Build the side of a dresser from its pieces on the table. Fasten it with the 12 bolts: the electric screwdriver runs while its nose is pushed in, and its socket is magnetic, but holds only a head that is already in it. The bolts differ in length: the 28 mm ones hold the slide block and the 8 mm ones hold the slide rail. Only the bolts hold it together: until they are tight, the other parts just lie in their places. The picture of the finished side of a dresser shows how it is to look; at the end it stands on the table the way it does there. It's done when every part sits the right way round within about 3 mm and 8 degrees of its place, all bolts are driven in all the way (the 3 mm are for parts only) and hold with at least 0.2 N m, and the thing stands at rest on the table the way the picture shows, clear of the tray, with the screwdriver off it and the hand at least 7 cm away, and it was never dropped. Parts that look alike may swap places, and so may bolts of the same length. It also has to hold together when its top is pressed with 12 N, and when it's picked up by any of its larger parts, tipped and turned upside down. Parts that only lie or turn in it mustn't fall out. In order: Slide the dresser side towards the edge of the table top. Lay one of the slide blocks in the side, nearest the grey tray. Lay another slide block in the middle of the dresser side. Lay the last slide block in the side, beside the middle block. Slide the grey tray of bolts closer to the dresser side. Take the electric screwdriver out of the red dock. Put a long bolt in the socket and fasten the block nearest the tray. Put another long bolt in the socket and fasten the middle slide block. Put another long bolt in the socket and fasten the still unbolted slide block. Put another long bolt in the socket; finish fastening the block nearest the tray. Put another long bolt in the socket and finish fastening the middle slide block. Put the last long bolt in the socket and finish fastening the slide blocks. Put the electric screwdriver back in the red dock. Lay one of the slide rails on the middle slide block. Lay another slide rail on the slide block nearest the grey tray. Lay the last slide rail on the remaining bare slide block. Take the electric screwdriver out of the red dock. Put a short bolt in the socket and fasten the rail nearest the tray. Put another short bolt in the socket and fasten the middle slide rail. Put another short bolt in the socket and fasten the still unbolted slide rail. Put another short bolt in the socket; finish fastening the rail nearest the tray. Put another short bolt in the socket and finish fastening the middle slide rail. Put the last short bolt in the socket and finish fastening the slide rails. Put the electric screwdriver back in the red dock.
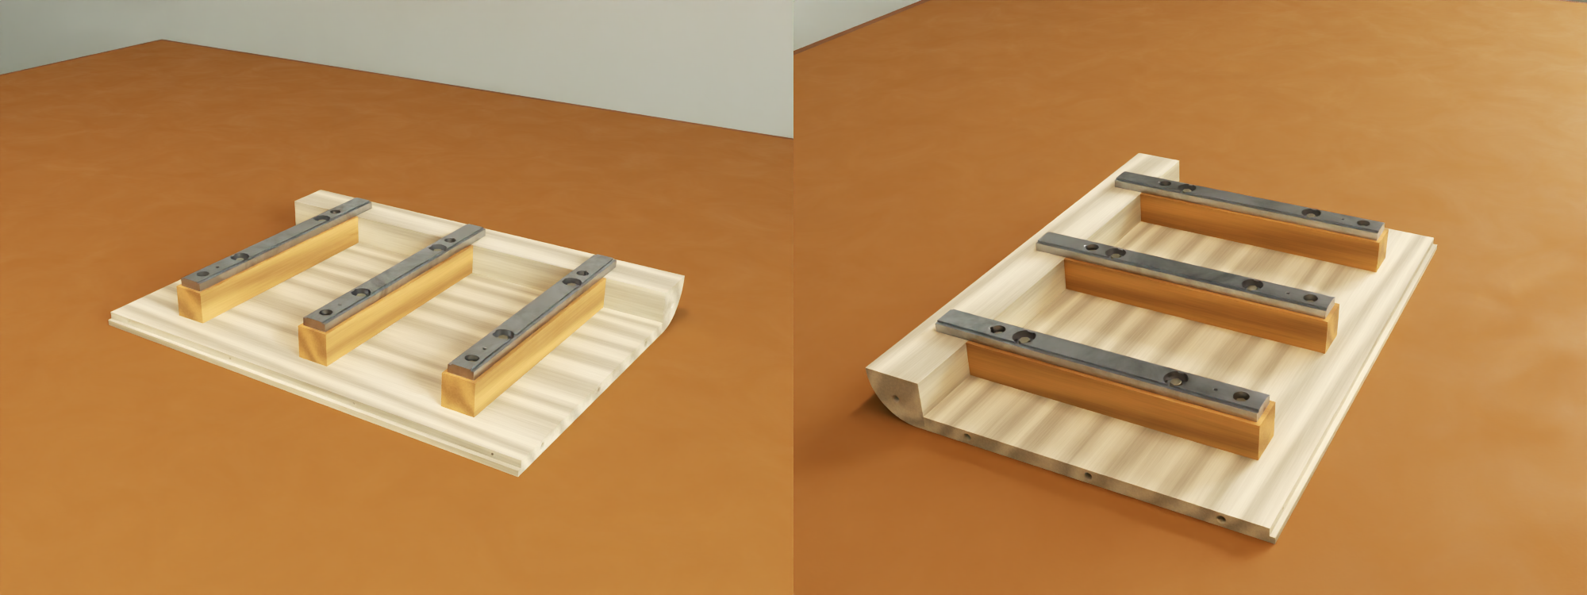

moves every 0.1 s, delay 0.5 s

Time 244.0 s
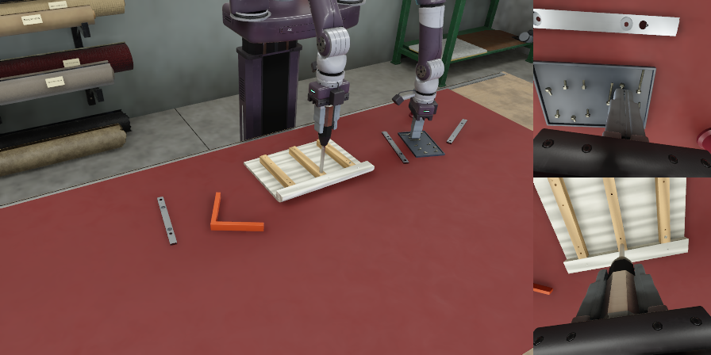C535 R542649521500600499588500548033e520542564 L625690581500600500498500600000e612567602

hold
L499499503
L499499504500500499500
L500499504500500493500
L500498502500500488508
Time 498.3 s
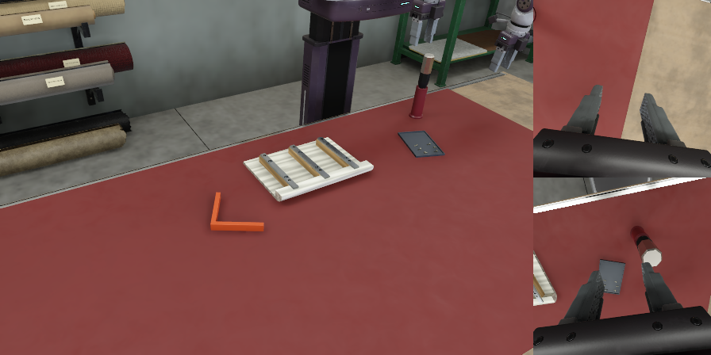C535 R630624618500600500587500548052e600507639 L706650631492599512587501549052e687535656

hold
hold
hold
hold
hold
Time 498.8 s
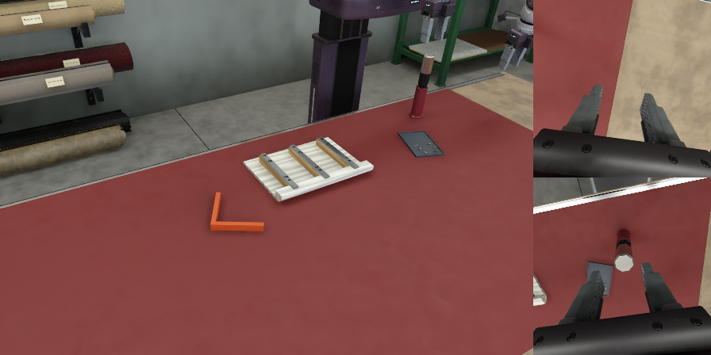C535 R637624622500600500587500549052e606507642 L713650635492599512587501549052e693535659

hold
hold
hold
hold
hold
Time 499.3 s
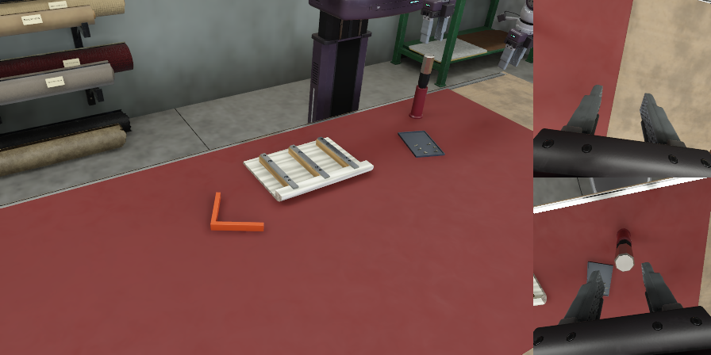C535 R637624621500600500587500549052e606507642 L713650635492599512587501549052e693535659

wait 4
R499501501500500500504
R500512500
R502525499
R503532499
R503532500
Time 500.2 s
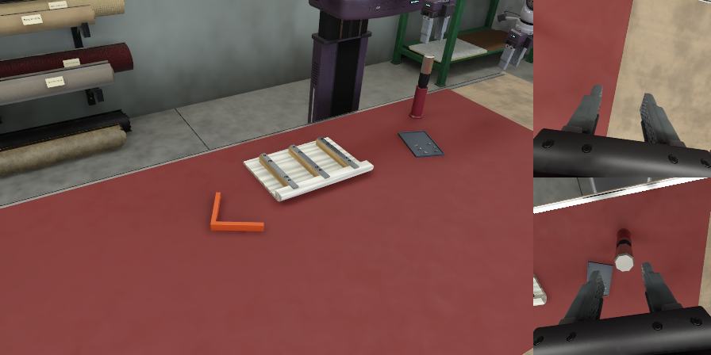C535 R636624621500600500587500549052e606507642 L713650635492599512587501549052e693535659

R501530502
R500528503
R499527502
R497528501
R497525500
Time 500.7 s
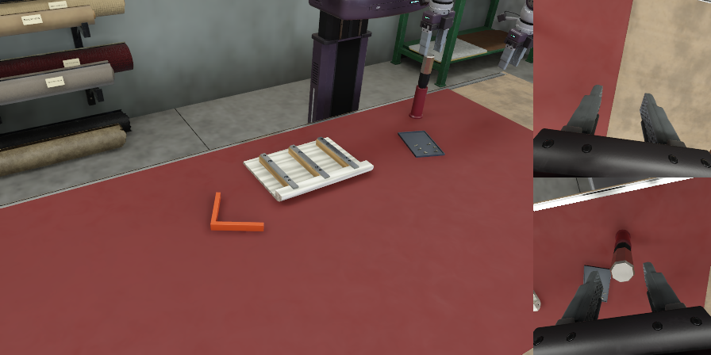C535 R638638621499600501587500549056e615515637 L713650635492599512587501549052e693535659

R498520501
R499511501
hold
R498500501
hold
